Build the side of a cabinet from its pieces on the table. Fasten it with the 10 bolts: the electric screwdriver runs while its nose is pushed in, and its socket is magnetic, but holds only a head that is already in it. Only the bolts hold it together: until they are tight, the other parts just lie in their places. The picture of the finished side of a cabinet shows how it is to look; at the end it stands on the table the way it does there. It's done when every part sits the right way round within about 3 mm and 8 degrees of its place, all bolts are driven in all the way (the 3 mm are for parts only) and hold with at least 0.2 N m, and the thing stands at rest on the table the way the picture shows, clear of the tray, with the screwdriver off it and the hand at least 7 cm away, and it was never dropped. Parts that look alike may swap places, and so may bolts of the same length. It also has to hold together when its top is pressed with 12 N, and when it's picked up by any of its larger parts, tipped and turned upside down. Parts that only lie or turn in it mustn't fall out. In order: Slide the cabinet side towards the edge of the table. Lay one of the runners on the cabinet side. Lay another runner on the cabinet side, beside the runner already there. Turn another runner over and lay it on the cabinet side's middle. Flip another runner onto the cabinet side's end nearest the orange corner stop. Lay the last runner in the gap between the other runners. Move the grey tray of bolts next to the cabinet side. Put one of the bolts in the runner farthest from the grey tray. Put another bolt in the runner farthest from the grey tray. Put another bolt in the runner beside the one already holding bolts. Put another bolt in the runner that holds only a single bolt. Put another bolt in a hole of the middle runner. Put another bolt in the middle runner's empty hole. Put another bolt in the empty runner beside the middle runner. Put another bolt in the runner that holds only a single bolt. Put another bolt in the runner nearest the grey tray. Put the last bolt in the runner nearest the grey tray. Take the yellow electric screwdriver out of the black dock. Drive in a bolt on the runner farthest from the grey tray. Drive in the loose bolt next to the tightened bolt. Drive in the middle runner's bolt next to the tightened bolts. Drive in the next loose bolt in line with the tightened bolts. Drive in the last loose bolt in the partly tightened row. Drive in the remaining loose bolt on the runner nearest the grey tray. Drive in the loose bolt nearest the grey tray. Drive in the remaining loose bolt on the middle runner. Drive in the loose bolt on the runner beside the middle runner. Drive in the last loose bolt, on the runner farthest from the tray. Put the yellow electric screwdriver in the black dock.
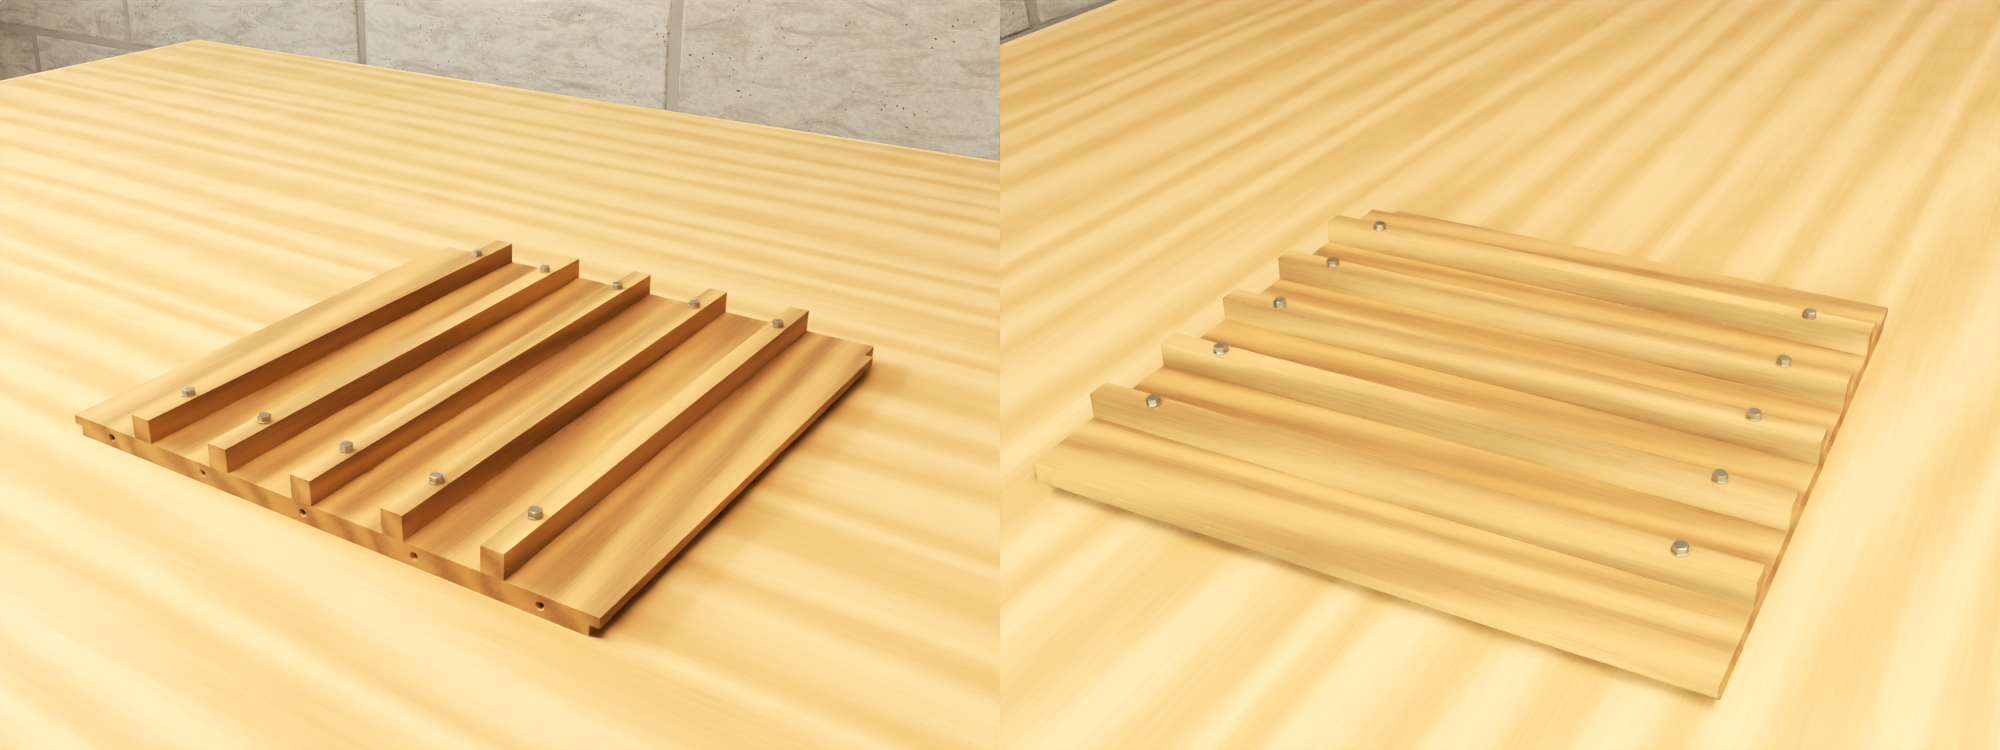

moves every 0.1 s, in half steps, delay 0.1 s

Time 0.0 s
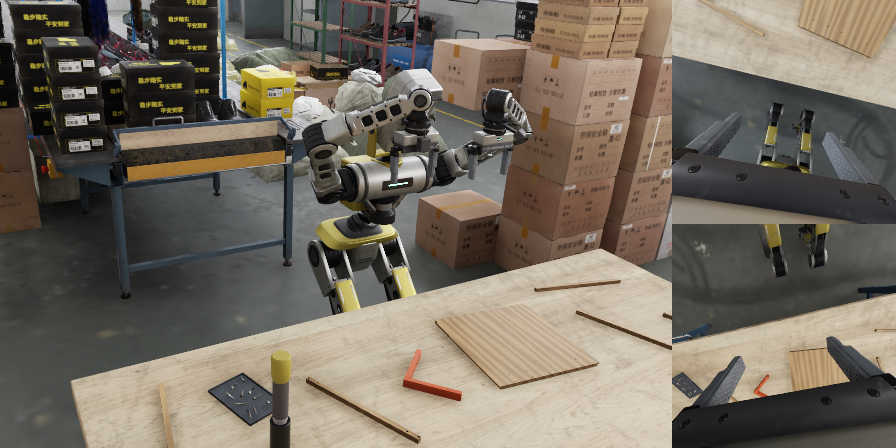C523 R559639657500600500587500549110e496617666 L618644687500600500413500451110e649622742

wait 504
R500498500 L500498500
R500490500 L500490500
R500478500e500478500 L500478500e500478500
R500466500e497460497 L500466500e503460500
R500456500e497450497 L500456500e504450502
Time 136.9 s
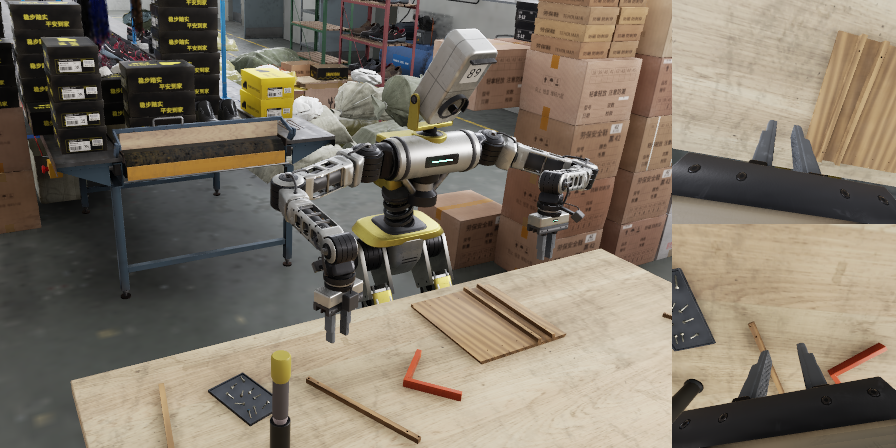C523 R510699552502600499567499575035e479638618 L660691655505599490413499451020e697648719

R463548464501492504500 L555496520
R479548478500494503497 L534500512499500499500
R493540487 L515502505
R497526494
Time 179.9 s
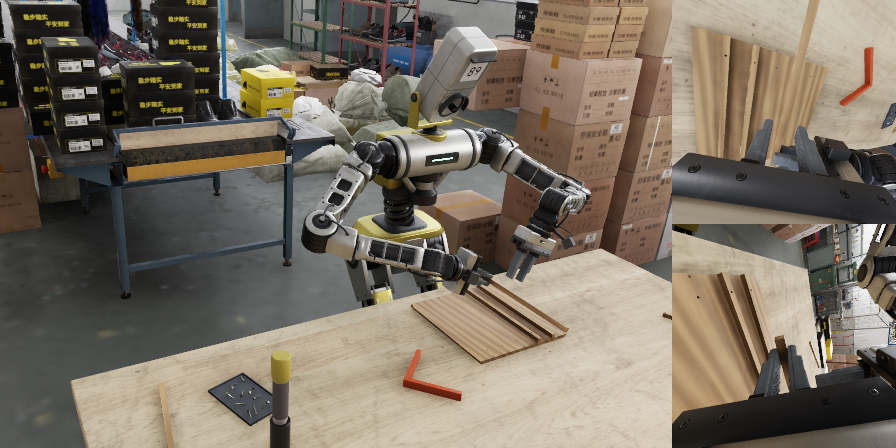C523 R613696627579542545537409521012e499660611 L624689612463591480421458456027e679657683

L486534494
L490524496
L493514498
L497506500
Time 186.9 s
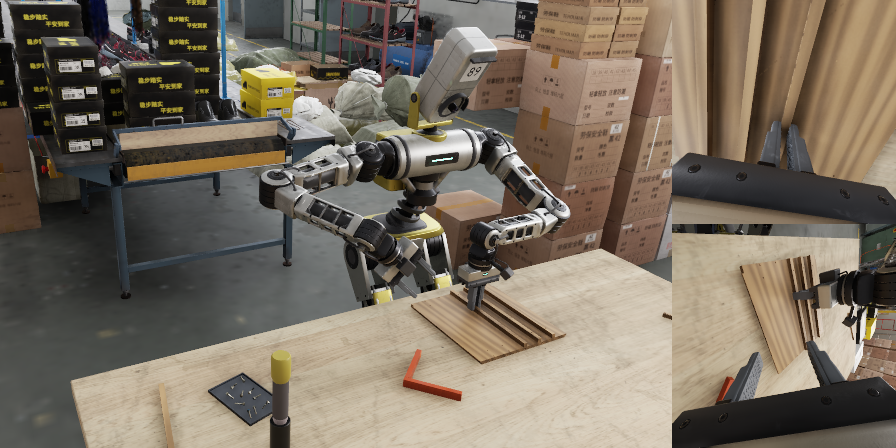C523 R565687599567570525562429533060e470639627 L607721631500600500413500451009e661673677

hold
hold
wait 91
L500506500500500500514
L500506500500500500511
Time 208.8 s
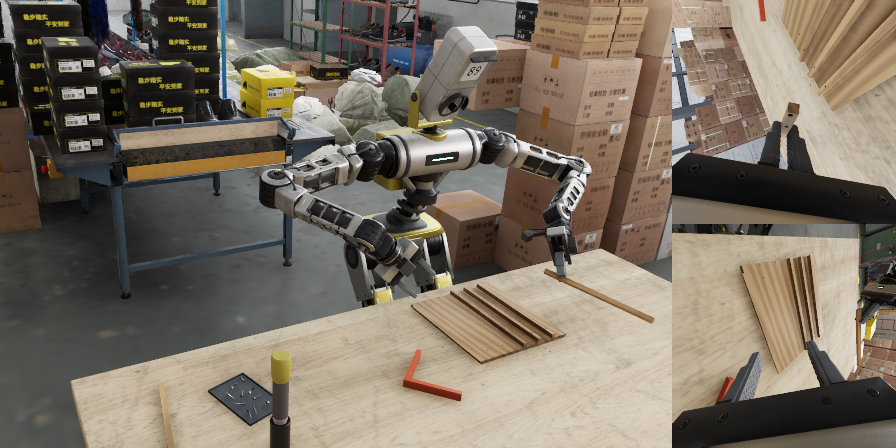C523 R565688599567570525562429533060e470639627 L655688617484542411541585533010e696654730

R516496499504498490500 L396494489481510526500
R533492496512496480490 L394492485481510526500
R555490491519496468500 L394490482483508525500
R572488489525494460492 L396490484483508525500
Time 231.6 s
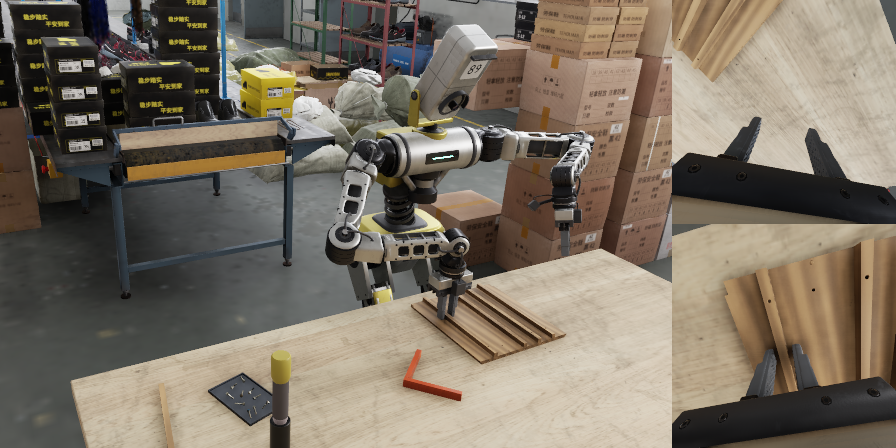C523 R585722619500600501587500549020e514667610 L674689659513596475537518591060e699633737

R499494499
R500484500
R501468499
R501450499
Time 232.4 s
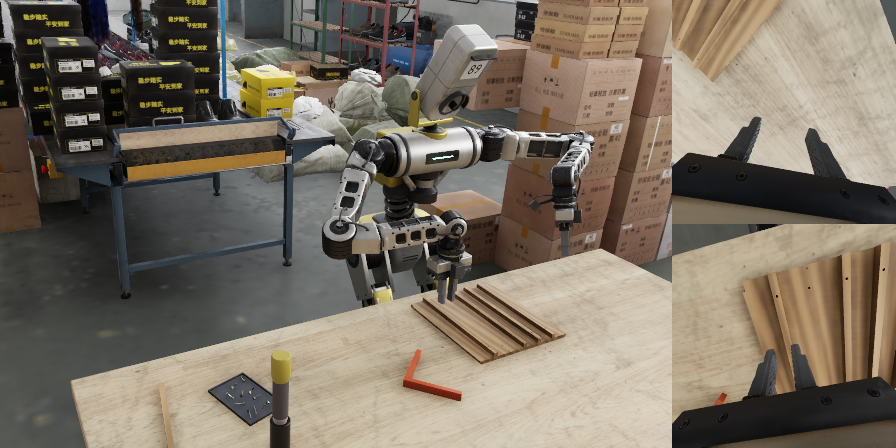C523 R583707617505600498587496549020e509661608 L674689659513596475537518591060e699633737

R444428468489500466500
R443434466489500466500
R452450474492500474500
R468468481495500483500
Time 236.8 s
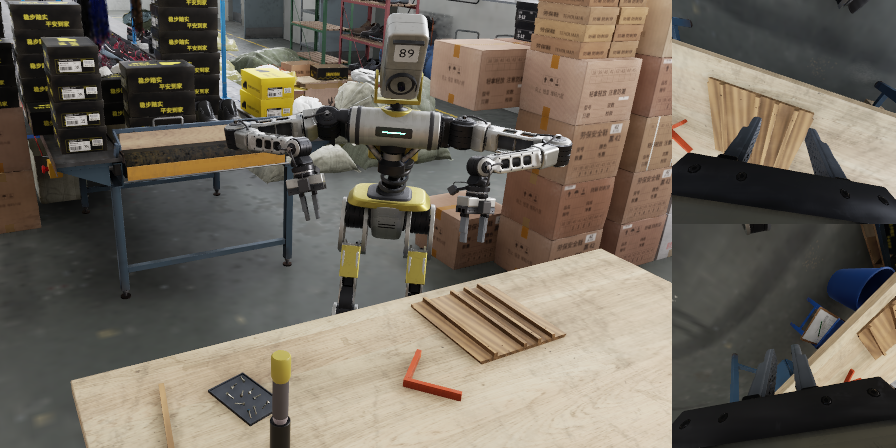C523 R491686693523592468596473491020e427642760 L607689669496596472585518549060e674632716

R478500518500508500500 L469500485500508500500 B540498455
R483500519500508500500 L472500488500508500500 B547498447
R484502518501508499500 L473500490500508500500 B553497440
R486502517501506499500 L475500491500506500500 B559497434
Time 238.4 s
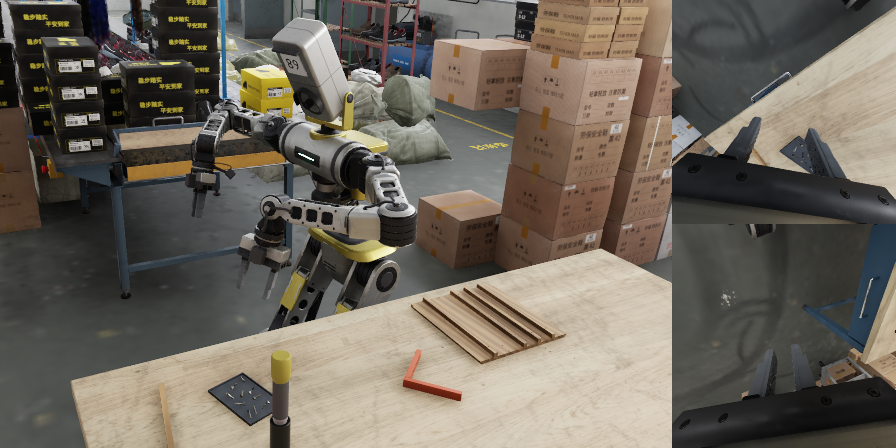C523 R401687689489592462551473418020e413633782 L453690582475596487591518462060e528633559

R499498479500494500500 L524498491499494501500 B532499463
R499500476500494500500 L527500488499492501500 B524500472
R499500473500492500500 L529500486500492500500 B515500482
R499498473500492503500 L530500485500492500500 B507500492
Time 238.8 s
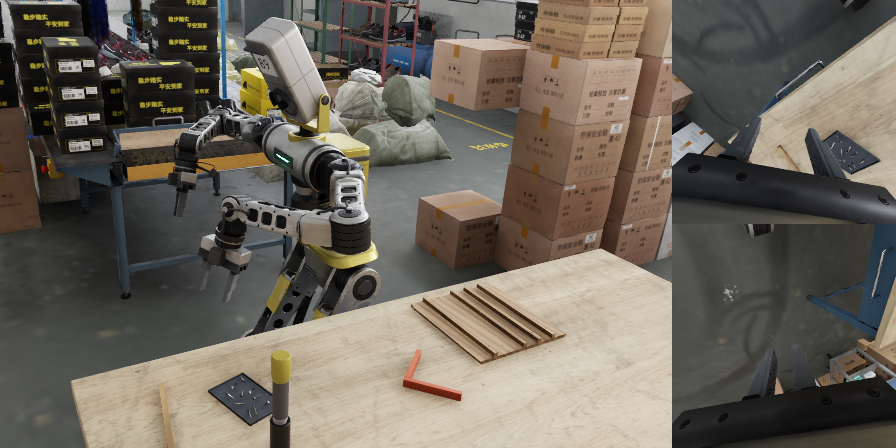C523 R391687688488592463546472416020e409637780 L437690579474596488589518458060e514633552

R499498473500492503500 L530500485500492500500
R499500476500494500500 L524500488500492500500
R499500484500496500500 L516500493
R499500493500498500500 L509500497
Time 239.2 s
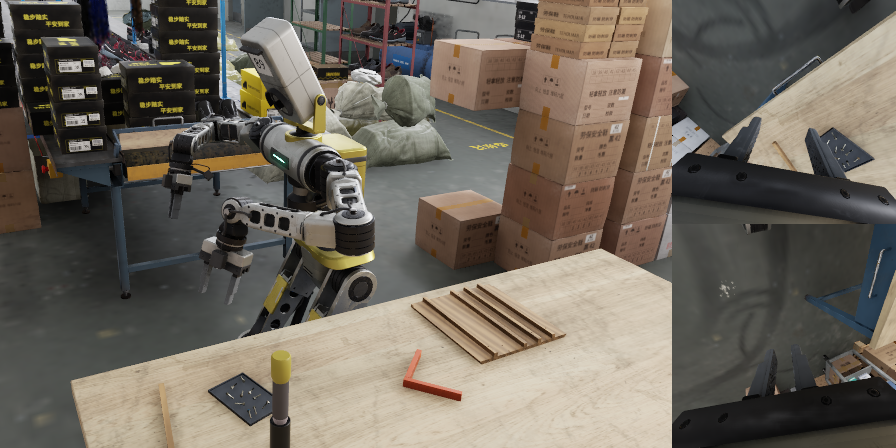C523 R389687683489592462550473418020e404643775 L440689576475596487591518462060e518632551

R500500497
hold
hold
hold
hold
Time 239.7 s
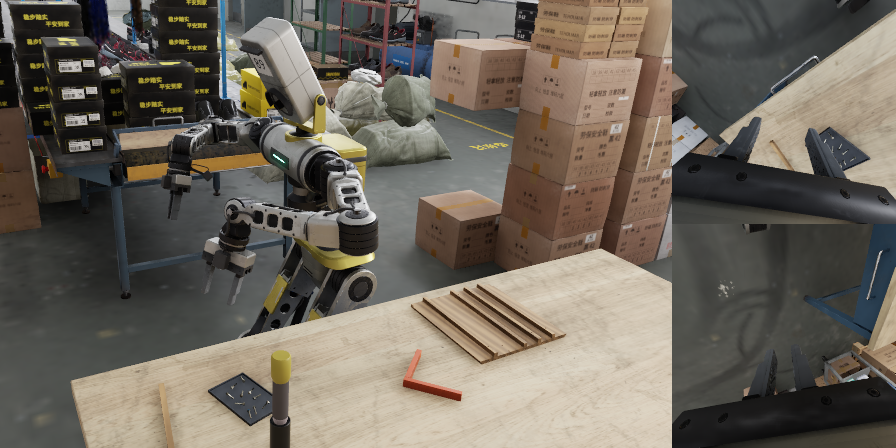C523 R389687682489592462551473418020e403643774 L441689576475596486591518462060e519632551

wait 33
L500500500500500500503
L496500493501496499500
L490500481503492497492
L481504463504484496500
L473508443507476493491
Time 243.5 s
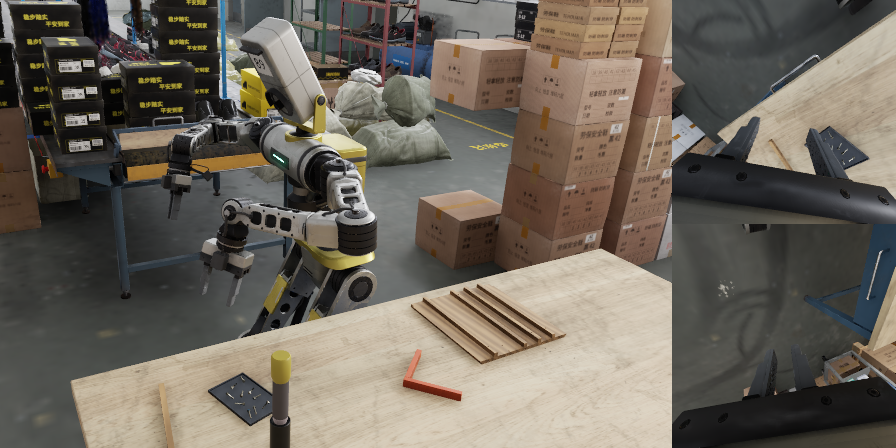C523 R389687682489592462551473418020e403643774 L440689574477596487592518465054e518632551

L465516429511470492500
L456520420511464492494
L455524418510464490500
L459528417510464490497
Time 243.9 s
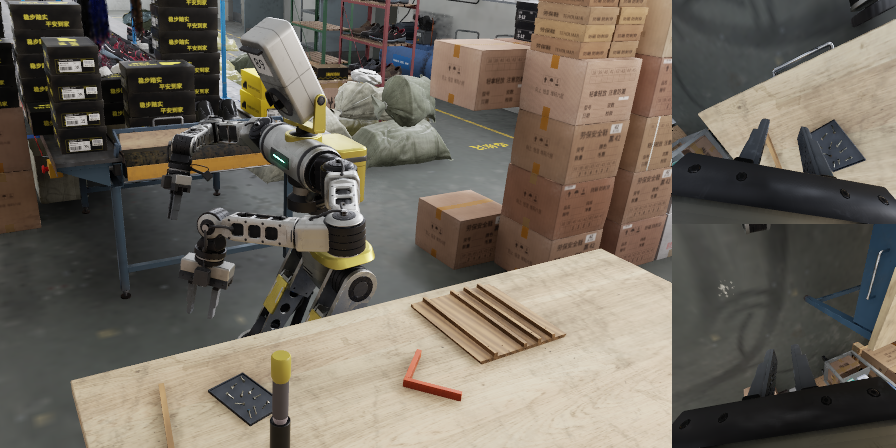C523 R389687682489592462551473418020e403643774 L432693559485598490598514488039e511634551

L462534417510462490500
L462538420510462490500
L465542429510466493500e430512514
Re500500500 L470546440509472495500
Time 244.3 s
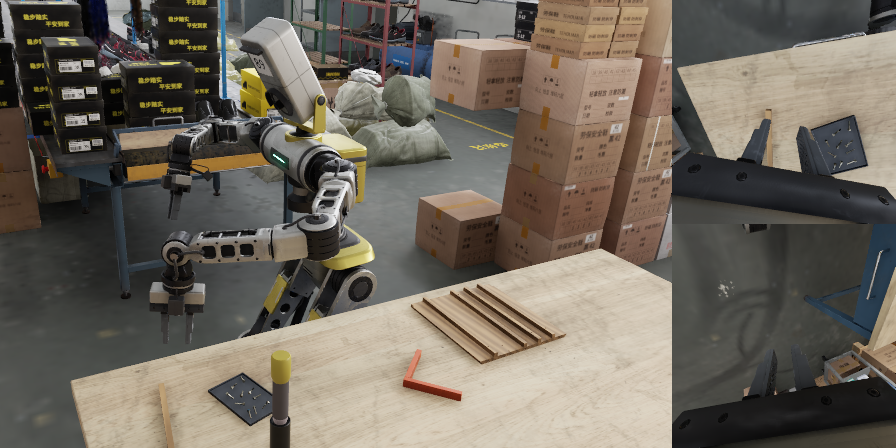C523 R389687682489592462551473418020e403643774 L423700541495600496598505517036e497637552

L478546457506480494500e444520517
L486546477502488496500
L492532489499494499500
L499526496
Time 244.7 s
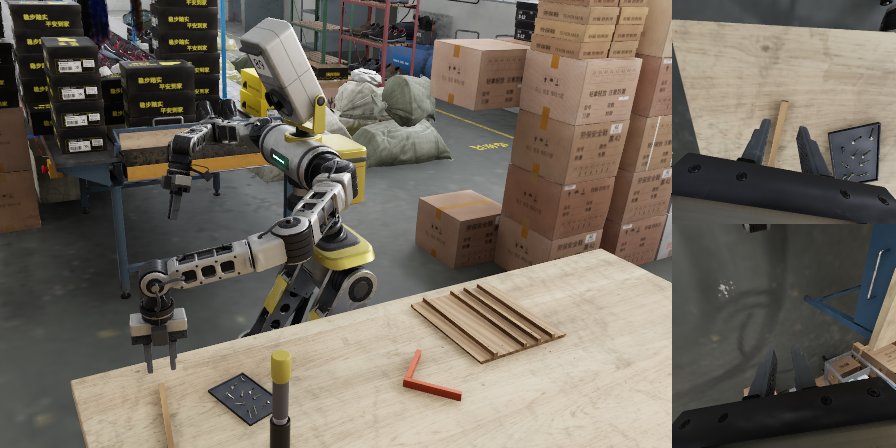C523 R389687682489592462551473418020e403644774 L418711531500600501594500533036e484642556

L499514499
hold
L500500500
hold
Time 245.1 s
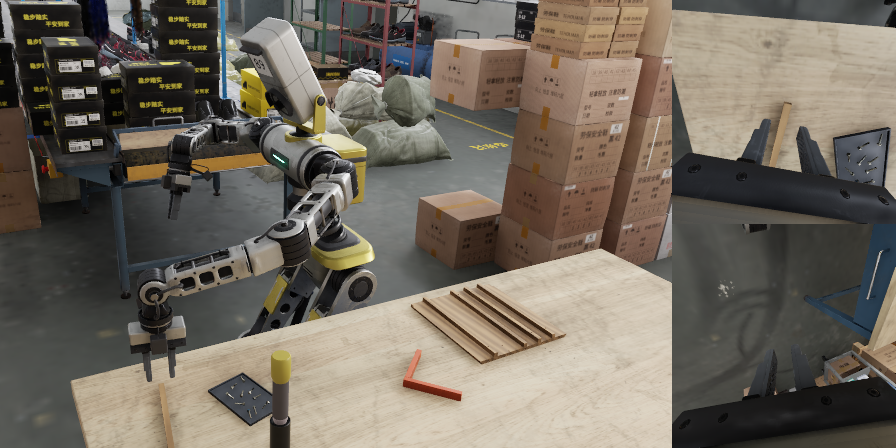C523 R389687682489592462551473418020e403644774 L418713531500600500594500534036e483642556

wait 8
L500502500501500501496
L500512500
L501526499500500500493
L500538500
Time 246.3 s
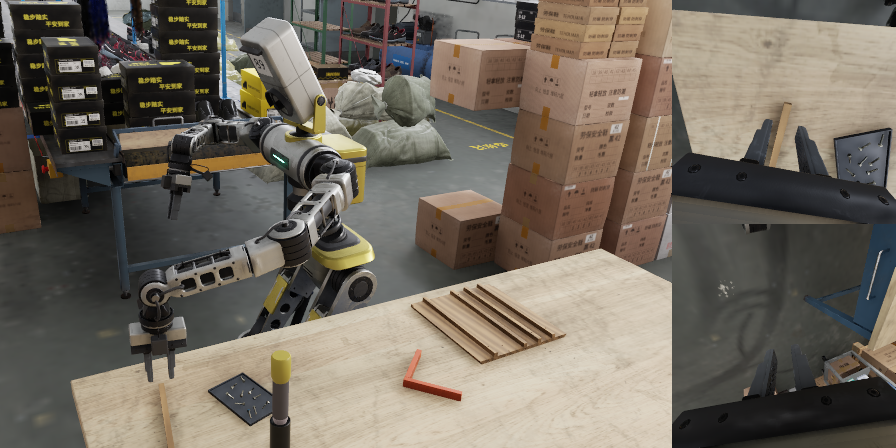C523 R389687682489592462551473418020e403644774 L418714531500600501594500534032e484643556

L501542501
L500536500
L500524500
L499512501
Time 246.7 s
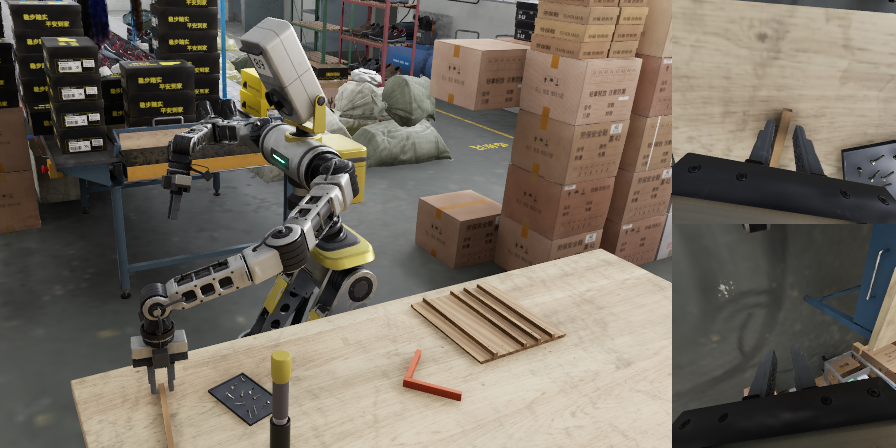C523 R389687682489592462551473418020e403644774 L418723531500600501594500534025e482647558

L500504500500498500503
hold
L500498500500500500473
hold
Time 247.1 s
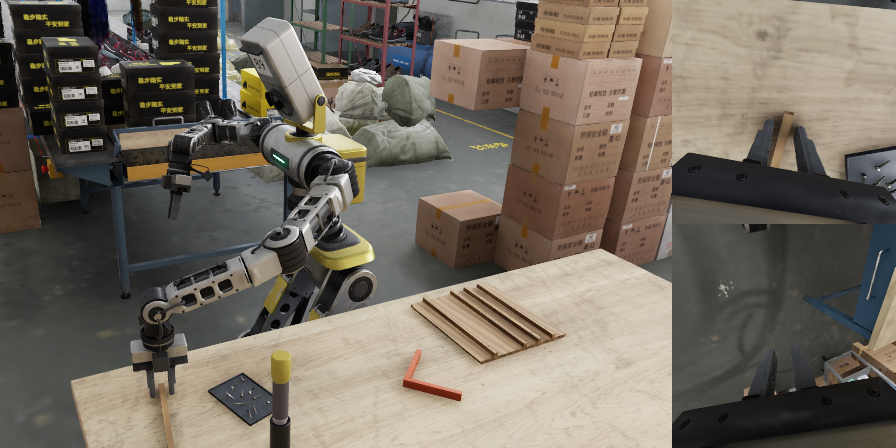C523 R389687682489592462551473418020e403644774 L418724531500600501594500534028e481648558

L501500499
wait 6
L500500500
hold
hold
hold
hold
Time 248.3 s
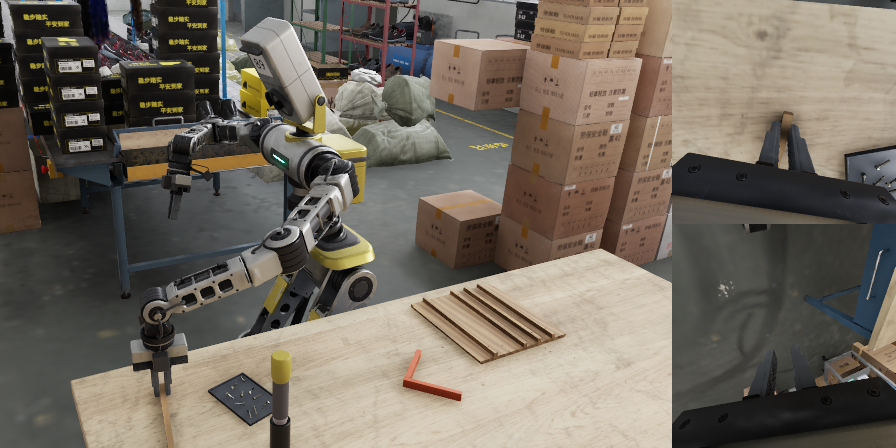C523 R389687682489592462551473418020e403644774 L418724531500600501594500534012e482648558

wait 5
L500492500
L500482500
L500466500
L500454506500502500500
L504448518500510500500
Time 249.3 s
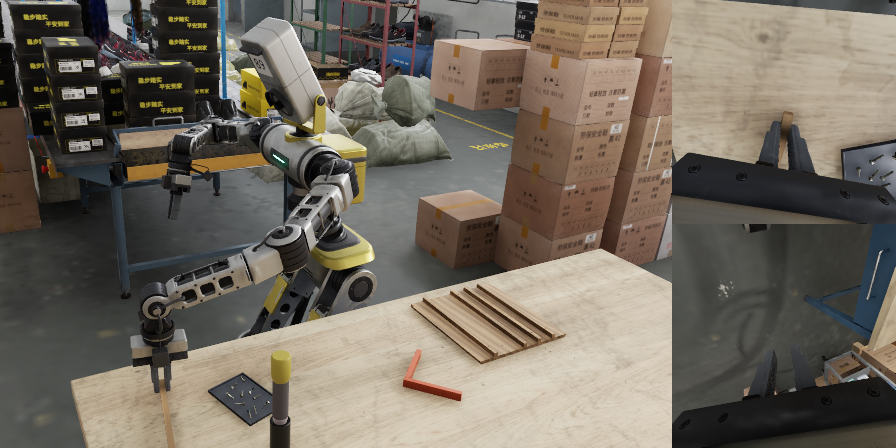C523 R389687682489592462551473418020e403644774 L418720531500600501594500534012e483646557

L509450536500520500500e527468485
L513458563500532500500
L518466585501542499500
L522468592501548499500
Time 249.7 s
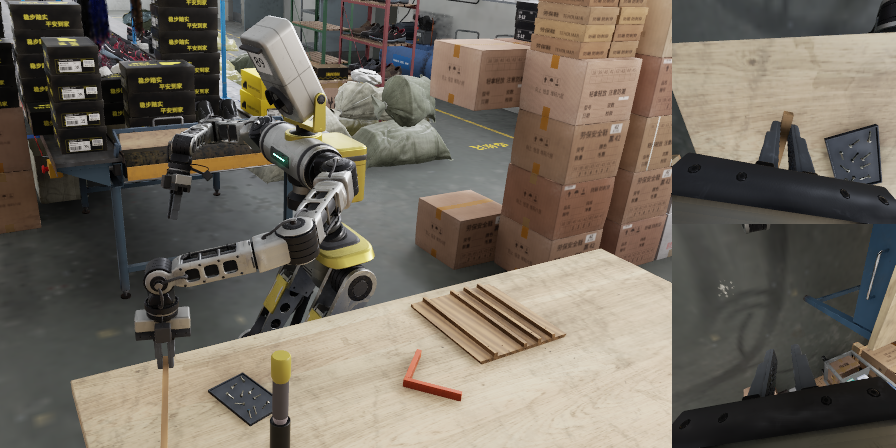C523 R389687682489592462551473418020e403643774 L420709542499600500599501515012e491639554

L524466591501552499500
L528470593501556499500
L528476593500556500500
L526482588500558500500
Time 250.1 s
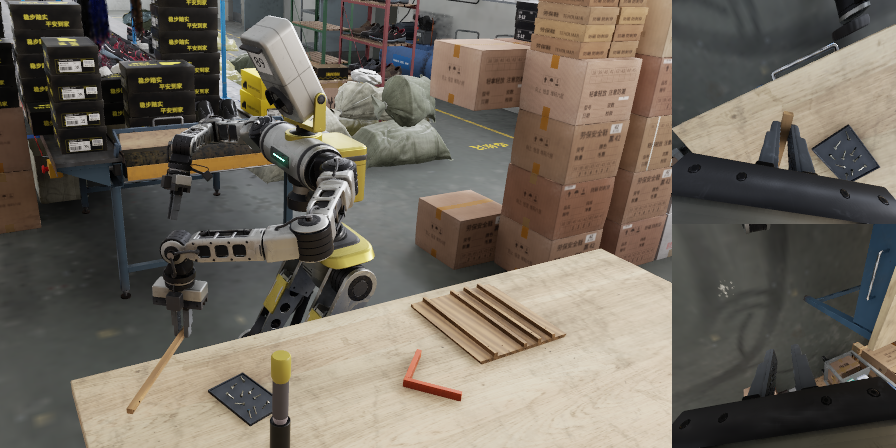C523 R389687682489592462551473418020e403643774 L425702559500600500598500481012e496637552

L521490582501560499500e499492499
L517496575501558499500
L511500570501558499500
L509504561501554499500
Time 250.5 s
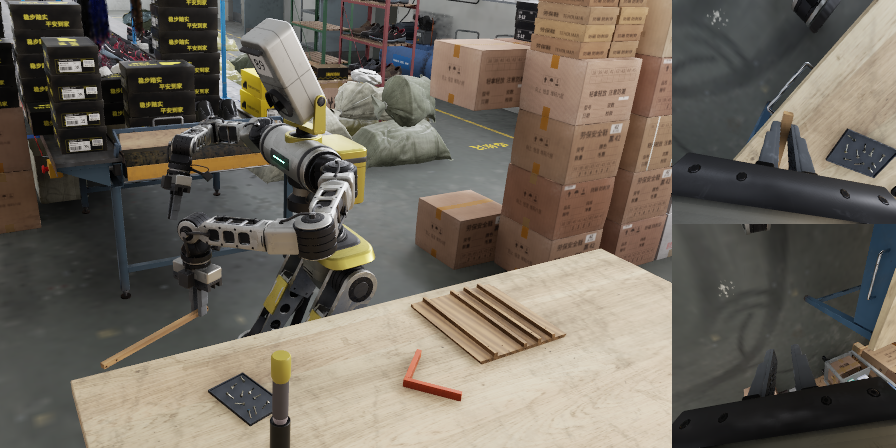C523 R389687682489592462551473418020e403644774 L431700579500600500577500436012e496636552

L507508554500550500500
L505506540500538500500
L501504527500524500500
hold
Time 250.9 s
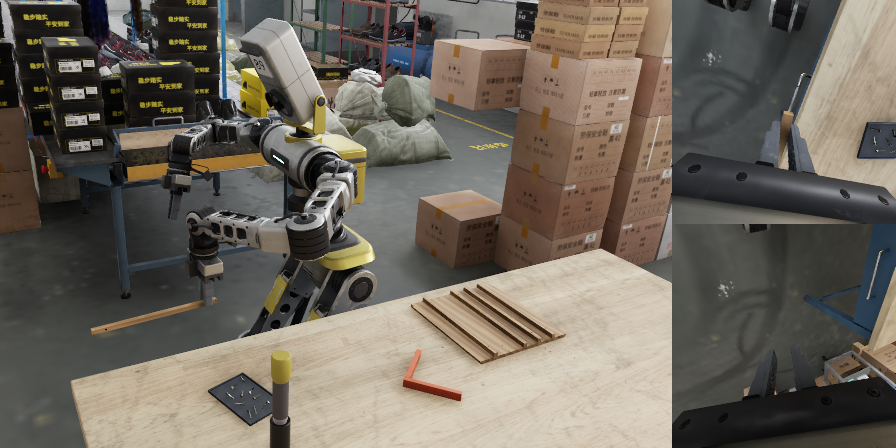C523 R389687682489592462551473418020e403644774 L432701589501600500553500415012e493637553

L500502503
L500500500501500501500
hold
L500500500500500500500
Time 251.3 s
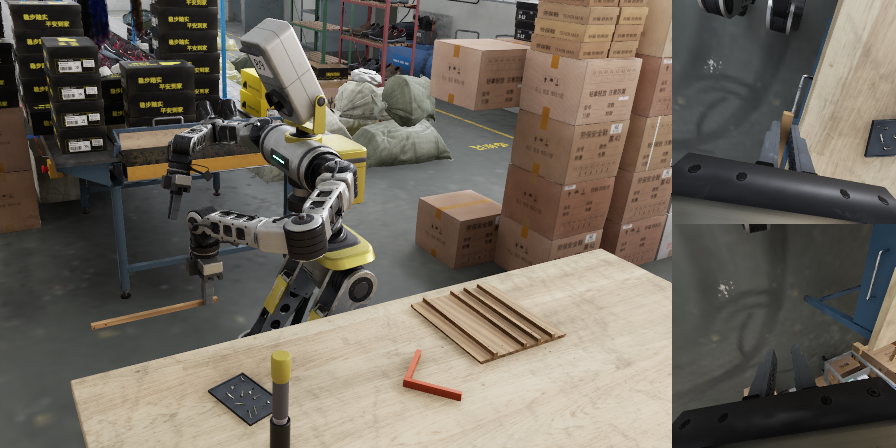C523 R389687682489592462551473418020e403644774 L432701591500600500549500413012e493637553

hold
hold
R500500497 L501500499 B496500503
R499500493500498500500 L504500496500498500500 B488500510
R502498487500496500500 L514498492500496500500 B479500518
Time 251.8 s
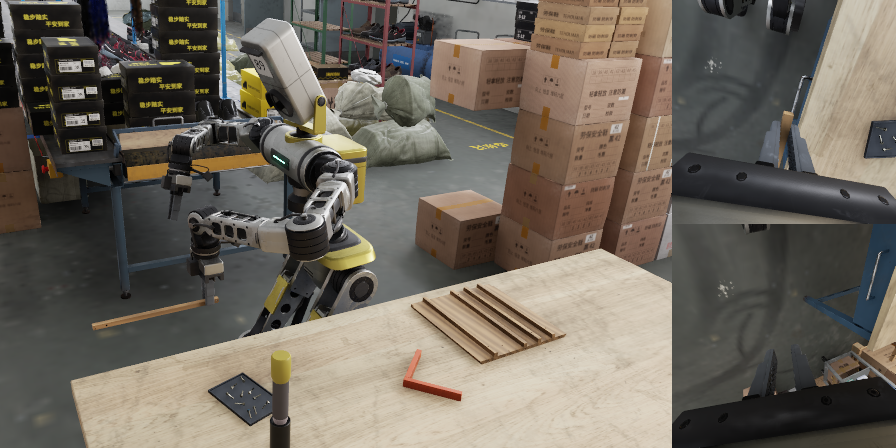C523 R390687681489592462551473419020e403644774 L433701591501600501550500413012e493637553

R503498480500494500500 L521498488500494500500 B470499525
R503500477500494500500 L521500488500494500500 B461499532
R503500477500494500500 L521500488499494501500 B454498538
R505498479499494501500 L523498489499494501500 B448498544
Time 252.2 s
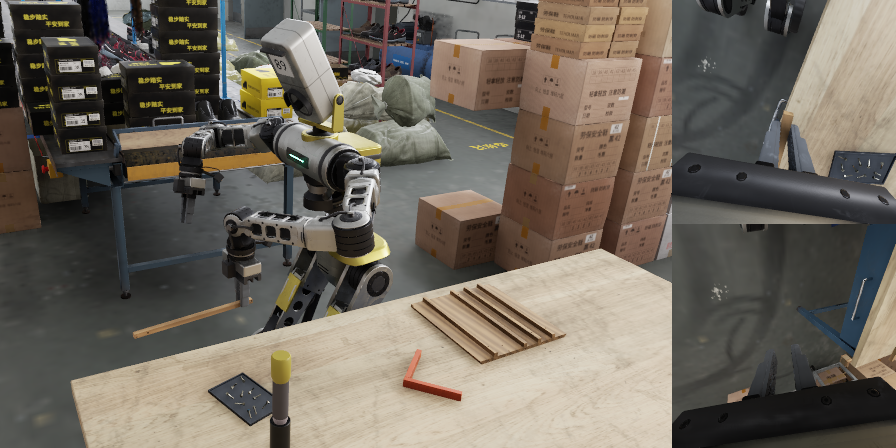C523 R403687676495592461561472426020e404647769 L458701591501600501561500420012e518637559

R505498479499494501500 L520498492500494500500 B443498548
R505500482 L519500493 B438497552
R506500486500496500500 L516500493500496500500 B435496555
R504500490 L513498496 B433496557
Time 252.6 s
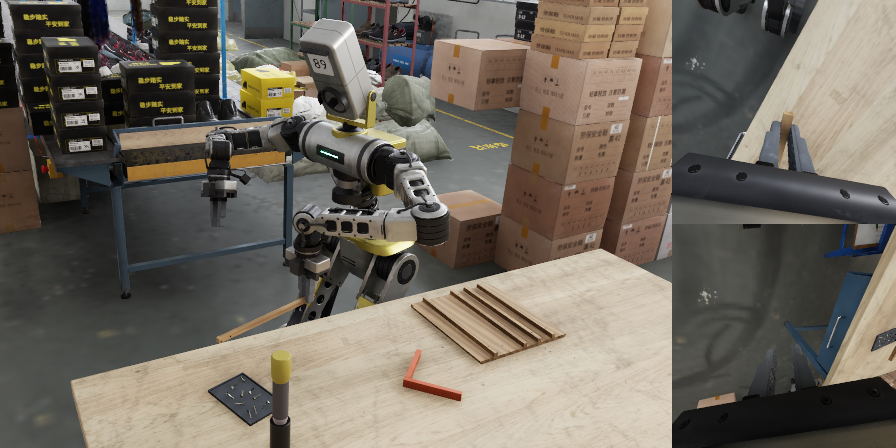C523 R431687673503592461576473441020e414650763 L503701602500600501576500435012e573637586

R503500492500498500500 L509498497500498500500 B432497557
R503500494 L504500499 B432497557
B433496556
R497500503 L497500503 B436496554
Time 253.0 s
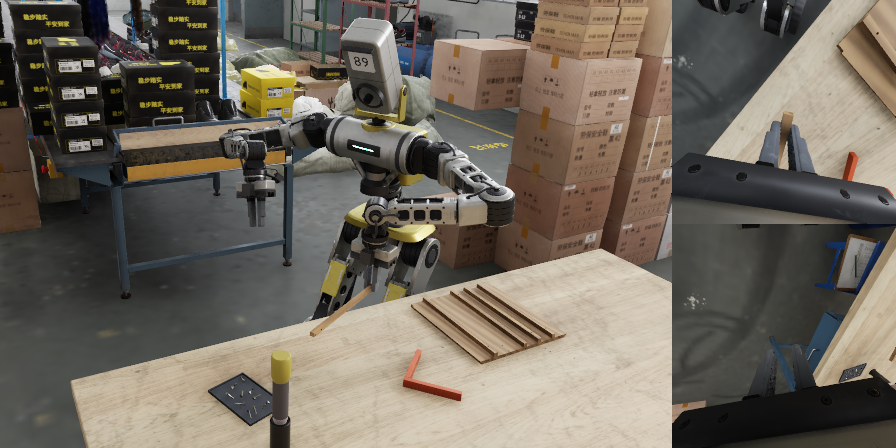C523 R456687676509592462584473454020e422651763 L538701619500600501586500449012e605637610

R494500506 L493500501 B441497550
R494500508500502500500 L489500500500502500500e487494495 B446498545
R491500511500504500500 L484500498500504500500 B452499540
R490502513500504500500 L483500500500504500500 B459499535
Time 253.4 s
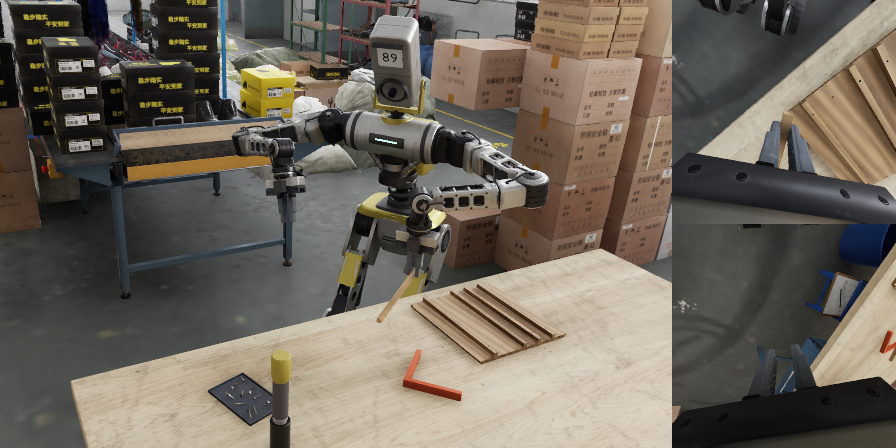C523 R477686687514592463590473466020e432650767 L566701640500600501592500461012e635636642

R487502512500504500500 L480502500500504500500 B467499529
R484500515500506500500 L476500498500506500500 B475499521
R484500518500506500500 L475500497500506500500 B484500514
R484502518501506499500 L473500498500506500500 B493500507
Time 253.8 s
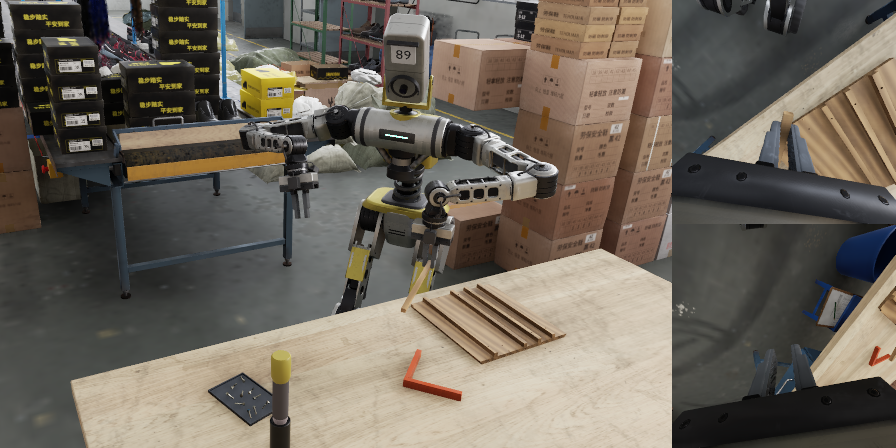C523 R485686696515592464591473470020e437647775 L576701653500600501594500465012e647636661

R486502514501506499500 L477500497500506500500 B500500505
L487500498 B505500511
R503500497500498500500 L506500500500498500500 B509500522
R513500485500494500500 L521502502500494500500 B512501533
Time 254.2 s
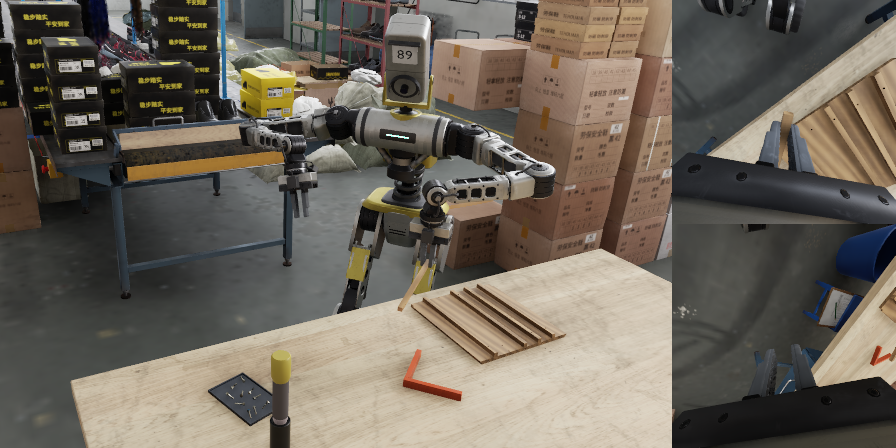C523 R484687695516592464591472470020e437645777 L576701653500600501594500465012e646637662

R519500476500492500500 L530502502500492500500 B516501542
R522500476500492500500 L531500503500492500500 B519501551
R519500479500492500500 L528500506500492500500 B522501558
R517500483500492500500 L525500509500494500500 B525501564
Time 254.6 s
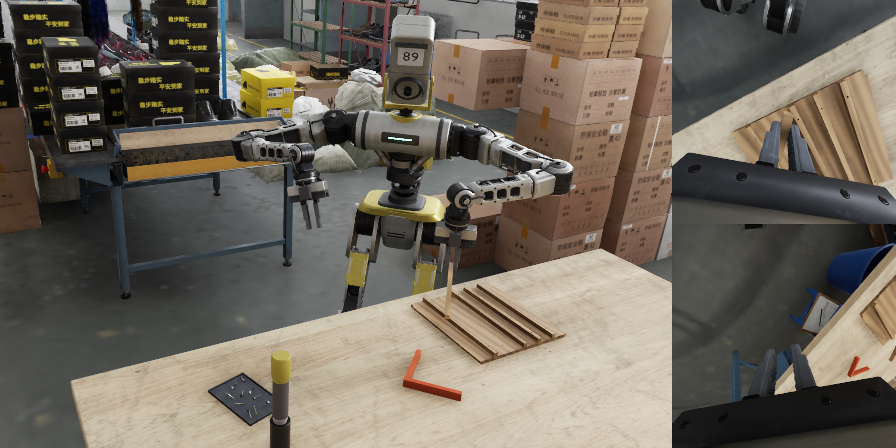C523 R496687673523592468595472488020e435648748 L594701649500600500599500484012e660637670

R517500486500494500500 L522500509500494500500 B527502570
R516500488500496500500 L518500507501494499500 B528502574
R516500490499496501500 L515500507501496499500 B529502577
R511500495499496501500 L510500507500496500500 B530502579
